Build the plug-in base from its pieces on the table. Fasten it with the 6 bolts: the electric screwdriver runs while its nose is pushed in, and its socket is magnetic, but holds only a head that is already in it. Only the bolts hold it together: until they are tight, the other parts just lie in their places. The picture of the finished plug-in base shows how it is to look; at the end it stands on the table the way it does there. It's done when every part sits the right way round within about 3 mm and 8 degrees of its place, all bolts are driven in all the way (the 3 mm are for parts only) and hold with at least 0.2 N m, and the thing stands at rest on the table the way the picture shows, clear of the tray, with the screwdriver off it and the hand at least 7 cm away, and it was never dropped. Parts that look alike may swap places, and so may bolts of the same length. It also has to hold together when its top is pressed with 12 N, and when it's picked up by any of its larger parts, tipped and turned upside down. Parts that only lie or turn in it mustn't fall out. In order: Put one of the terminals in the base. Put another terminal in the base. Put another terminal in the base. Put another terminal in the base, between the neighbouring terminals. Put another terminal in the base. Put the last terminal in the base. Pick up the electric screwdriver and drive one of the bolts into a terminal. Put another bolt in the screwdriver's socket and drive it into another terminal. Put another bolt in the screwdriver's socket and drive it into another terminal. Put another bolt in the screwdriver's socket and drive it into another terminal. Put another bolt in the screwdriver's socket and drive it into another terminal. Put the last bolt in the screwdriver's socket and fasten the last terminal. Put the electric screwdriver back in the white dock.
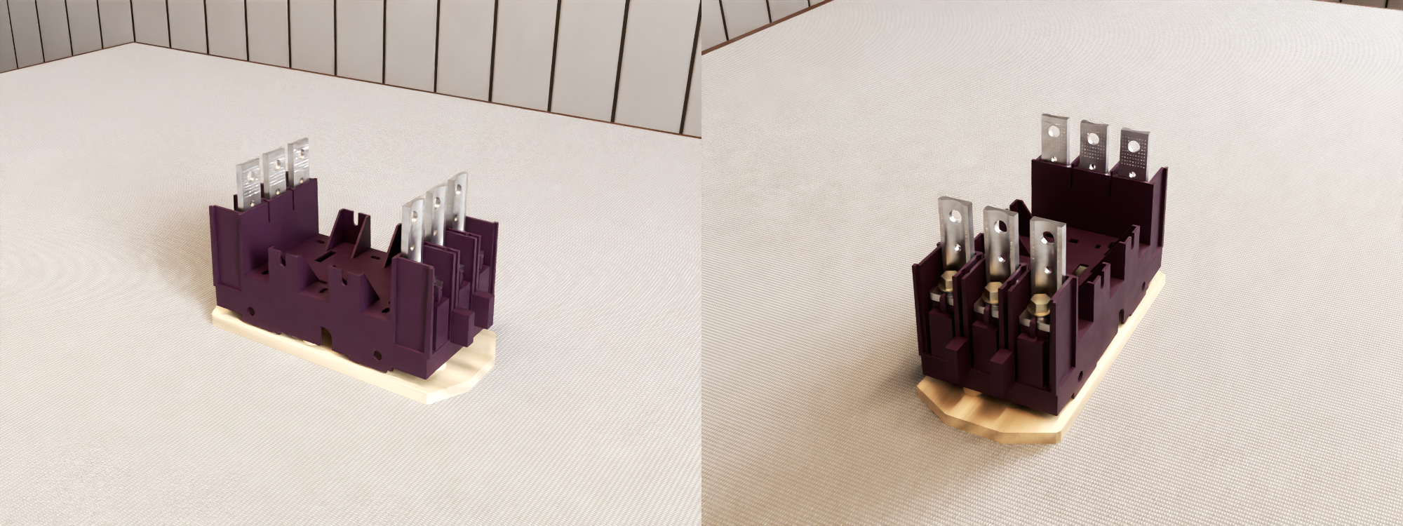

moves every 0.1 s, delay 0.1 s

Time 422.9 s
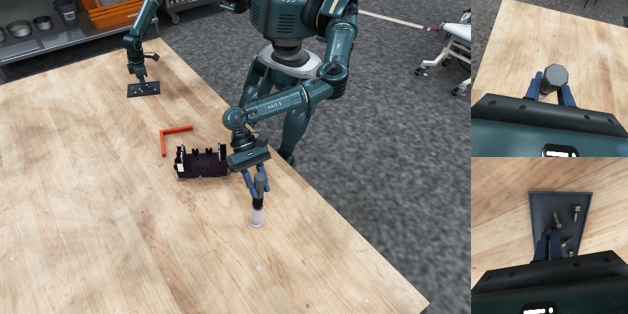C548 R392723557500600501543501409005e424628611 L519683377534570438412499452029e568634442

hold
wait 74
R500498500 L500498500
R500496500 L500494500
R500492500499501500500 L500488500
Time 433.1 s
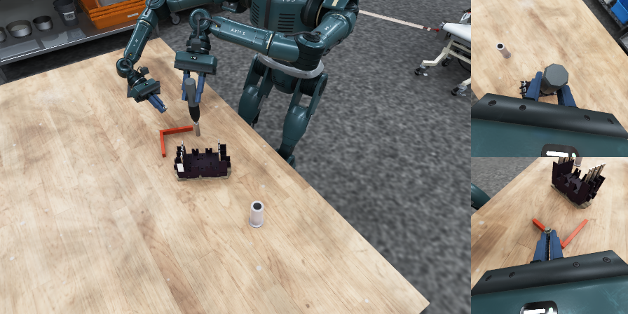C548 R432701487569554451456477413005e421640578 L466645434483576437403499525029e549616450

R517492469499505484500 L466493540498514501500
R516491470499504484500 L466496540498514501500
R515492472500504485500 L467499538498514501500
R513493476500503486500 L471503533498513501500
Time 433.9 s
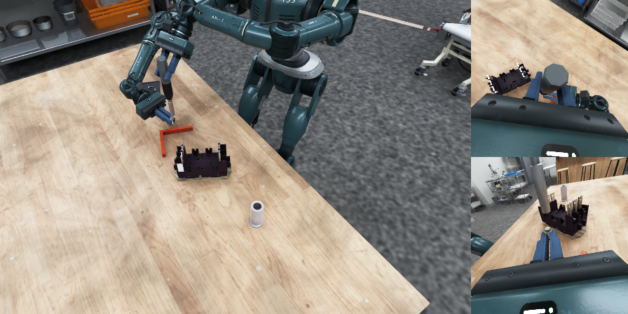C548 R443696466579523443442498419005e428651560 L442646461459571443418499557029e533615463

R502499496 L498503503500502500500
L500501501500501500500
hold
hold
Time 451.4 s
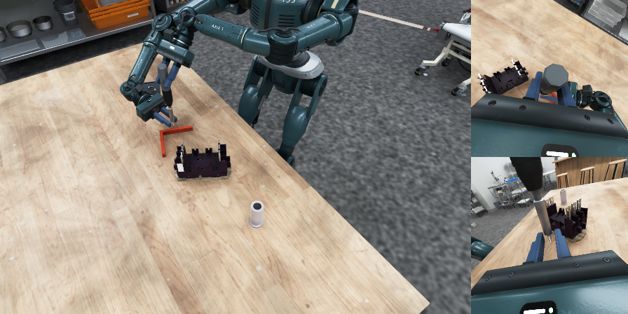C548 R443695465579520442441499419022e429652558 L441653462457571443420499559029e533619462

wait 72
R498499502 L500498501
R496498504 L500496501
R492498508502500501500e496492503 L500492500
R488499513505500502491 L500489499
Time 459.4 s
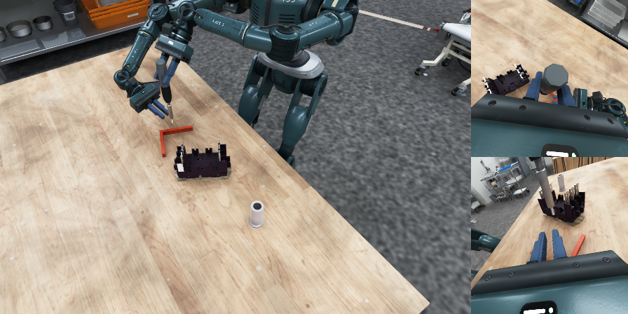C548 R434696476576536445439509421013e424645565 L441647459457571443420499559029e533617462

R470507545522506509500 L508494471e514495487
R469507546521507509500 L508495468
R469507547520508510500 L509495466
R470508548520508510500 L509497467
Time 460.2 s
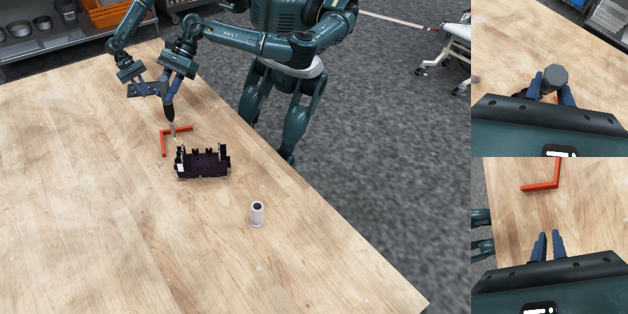C548 R407702515546582466417526450013e419627590 L448645433457570443420500559029e544616452

R469510546517511512500 L506508477500501500500
R469512545516511513500 L505509482
R469513544515511513500 L503509489
R469514544515512513500 L502508494e503501498
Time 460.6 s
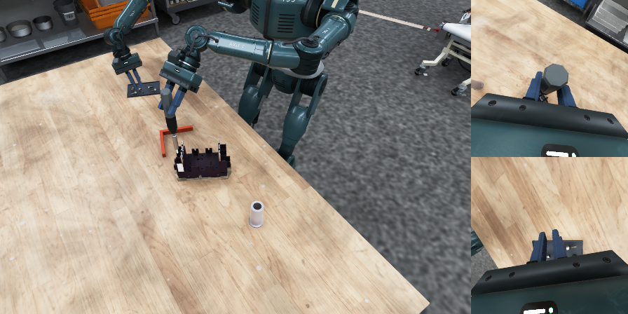C548 R394707535526595481406519471013e420623599 L451649423457570443420500560029e549619449

R473515539513511513500e503505513 L501505498
R478515531511510512500 L501502499e500500500
R484514523508508509500
R488510515505505507500
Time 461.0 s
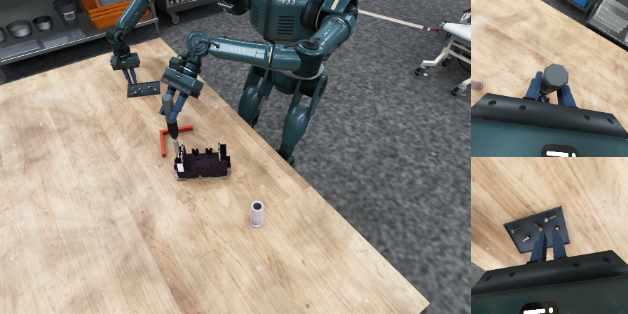C548 R383713550506600496401506489013e422624604 L451651422457570443420500560029e549621449

R494509510503503504500
R498506504502501502500 L500500500
hold
hold
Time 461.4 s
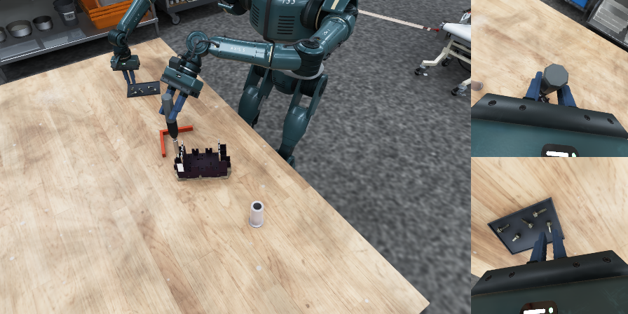C548 R380716553501600500400501493013e422625604 L451651422457570443420500560029e549620449

hold
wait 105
R500500500500501500500
R500501500 L501500501
R500503500500502500500 L501502501
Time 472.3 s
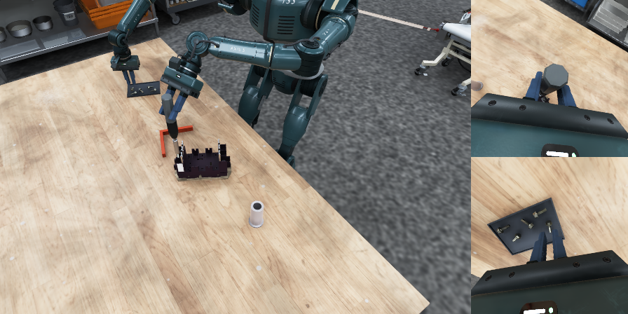C548 R380716553501600500400501494013e422625604 L451651422457570443420500560029e549620449

R500507499500504500500 L501507501
R500510499500505500500e499507497 L501511501
R500510499 L501514501
R500509500500502500500 L500515500e500506500
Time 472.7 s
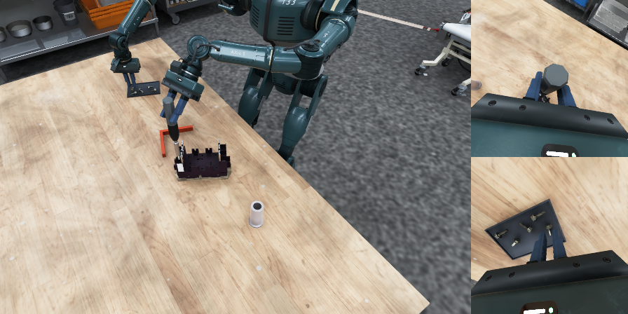C548 R380720553501600500400501499013e421626603 L451655422457570443420499560029e550622449

R500507500e499502497 L500512501
R500507500 L501509501
L501506501
R500503501 L501506499
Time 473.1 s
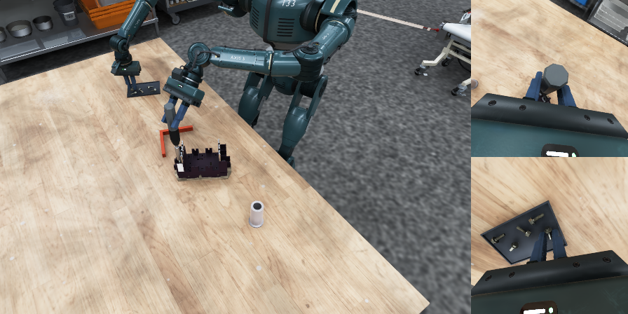C548 R380723553501600500400501500013e421628602 L451660423457570443420499560029e550624449

L501505499
L501506499
hold
hold
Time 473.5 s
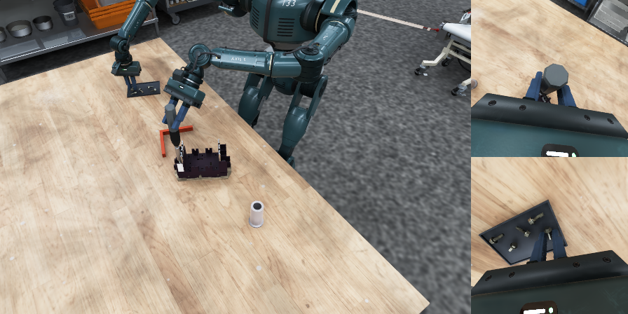C548 R380723553501600500400501500013e421628601 L452661422456570443420499560029e550625448

hold
R500500499500500500487
hold
hold
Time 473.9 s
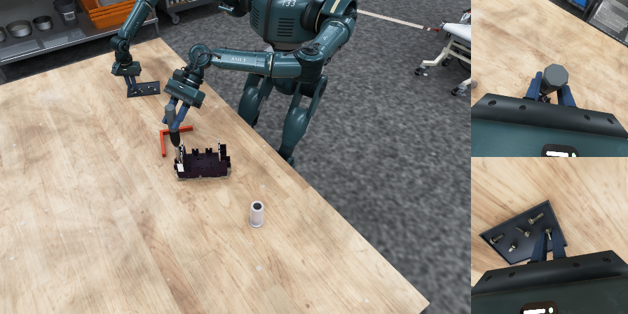C548 R380723553501600500400501500007e421628601 L452661422456569443420499560029e550625448

R500500500
hold
hold
hold
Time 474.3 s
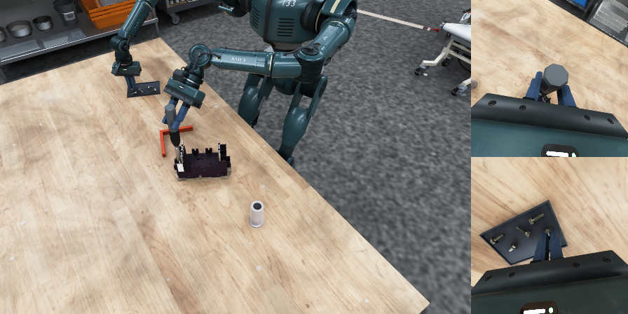C548 R380723553501600500400501500005e421628601 L452661422456570443420499560029e550625448

hold
hold
hold
hold
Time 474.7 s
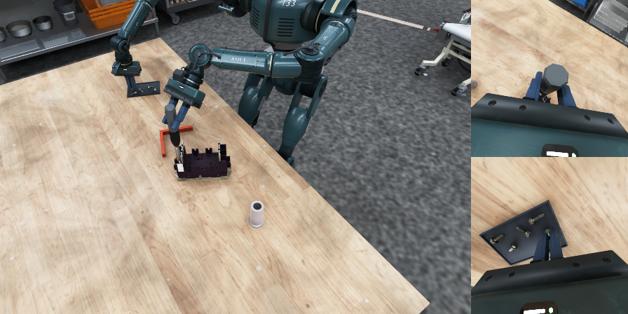C548 R380723553501600500400501500005e421628601 L452661422456570443420499560029e550625448

hold
hold
hold
hold
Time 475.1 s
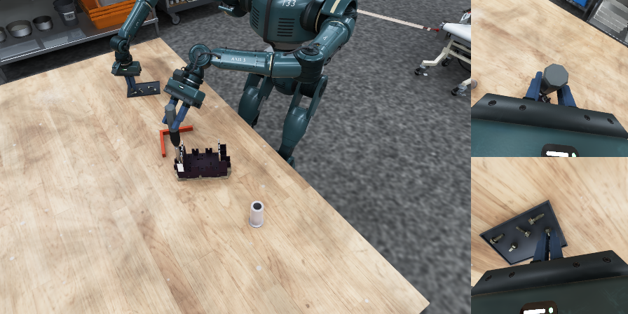C548 R380723553501600500400501500005e421628601 L452661422456570443420499560029e550625448

hold
hold
hold
hold
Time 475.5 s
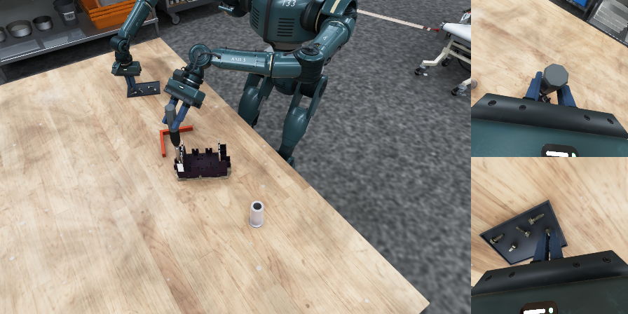C548 R380723553501600500400501500005e421628601 L452661422456570443420499560029e550625448

hold
hold
hold
hold
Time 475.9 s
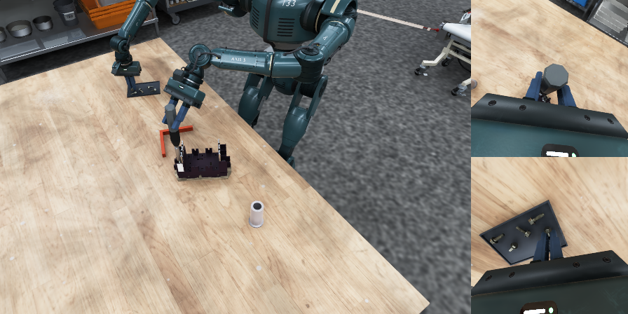C548 R380723553501600500400501500005e421628601 L452661422456570443420499560029e550625448

hold
hold
hold
hold
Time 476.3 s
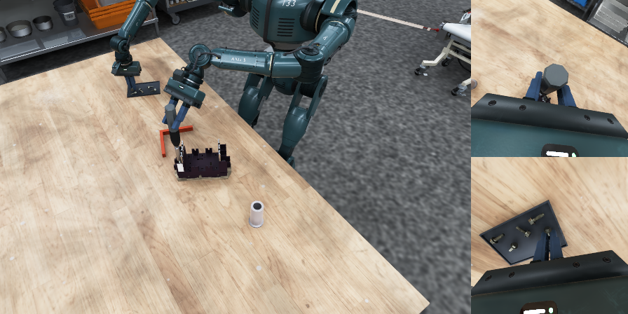C548 R380723553501600500400501500005e421628601 L452661422456570443420499560029e551625448

hold
hold
hold
hold
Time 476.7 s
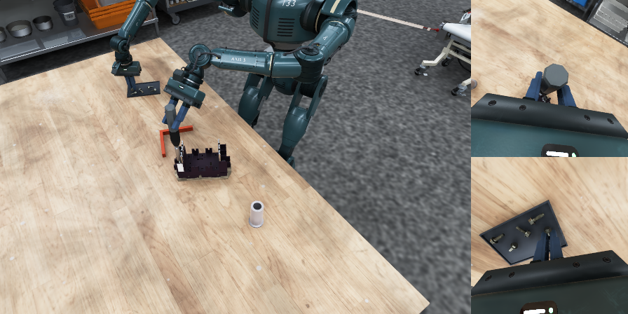C548 R380723553501600500400501500005e421628601 L452661422456570443420499560029e550625448

hold
hold
hold
hold
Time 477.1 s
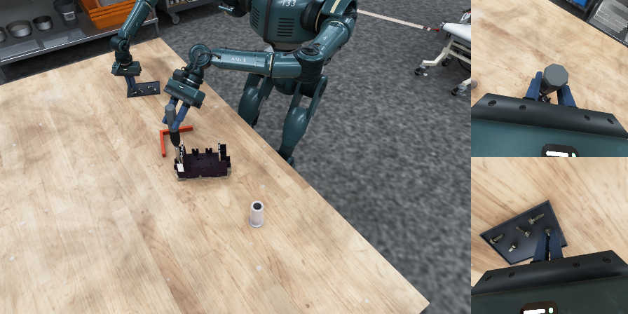C548 R380723553501600500400501500005e421628601 L452661422456570443420499560029e551625448

L501504499
L502504498
hold
hold
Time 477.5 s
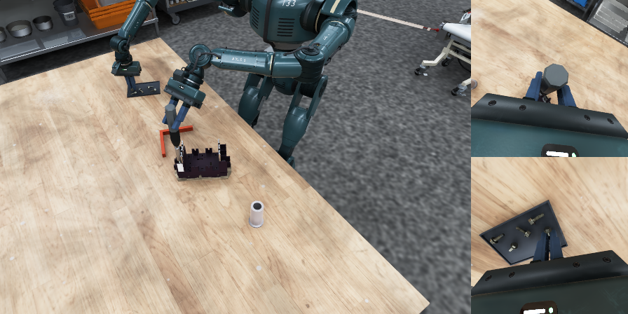C548 R380723553501600500400501500005e421628601 L452661422456570443420499560029e551625448

hold
L500499501
hold
L500499501
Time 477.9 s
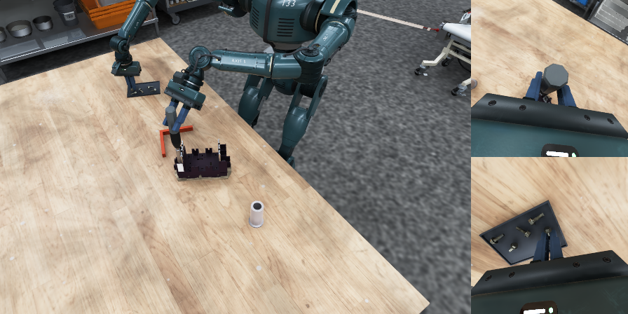C548 R380723553501600500400501500005e421628601 L452662422457570443420499560029e551626448

hold
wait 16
L500502501
L500505501
L500506500
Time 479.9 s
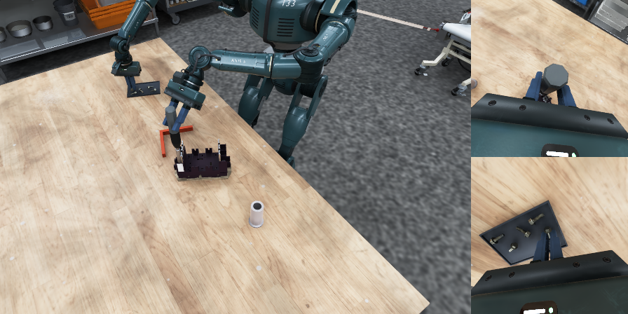C548 R380723553501600500400501500005e421628601 L452663422457570443420500560029e550626448

L500506500
L500507500
L500508500
L500507500
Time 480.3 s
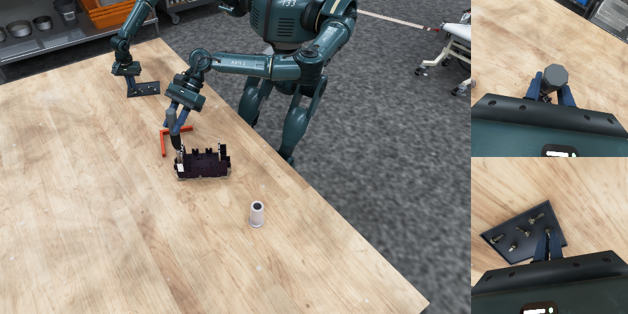C548 R380723553501600500400501500005e421628601 L452664422457570443420499560029e550627448

hold
L500507500
hold
L500508500
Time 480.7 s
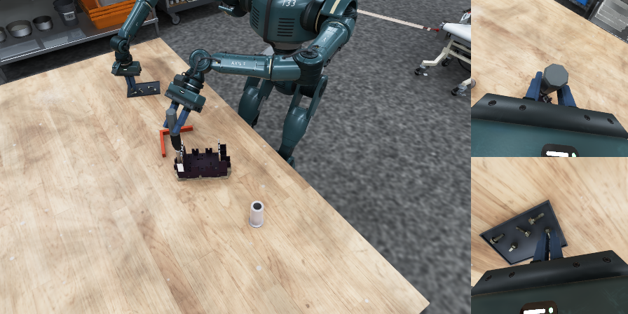C548 R380723553501600500400501500005e421628601 L452665422457570443420500560029e550627448

hold
hold
L500507500
L500508500
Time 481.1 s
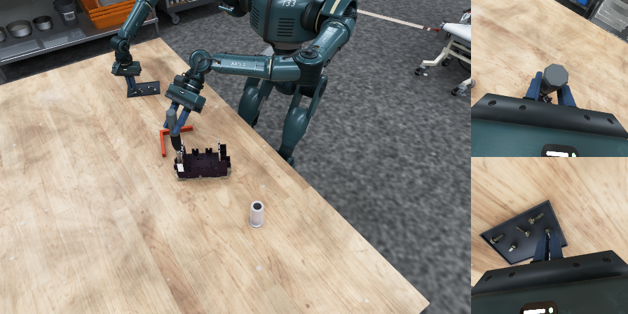C548 R380723553501600500400501500005e421628601 L452665422457570443420500560029e550627448

hold
hold
hold
L500508499
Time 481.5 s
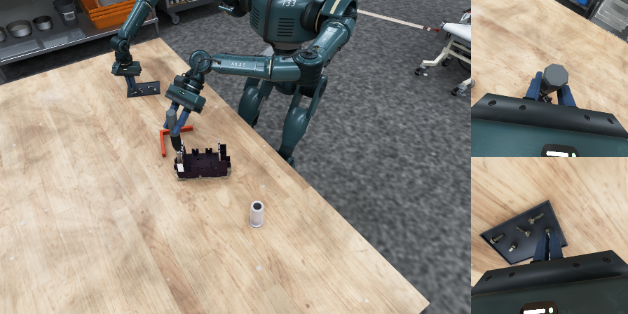C548 R380723553501600500400501500005e421628601 L452666422457570443420500560029e550628448

hold
hold
L500508500
hold
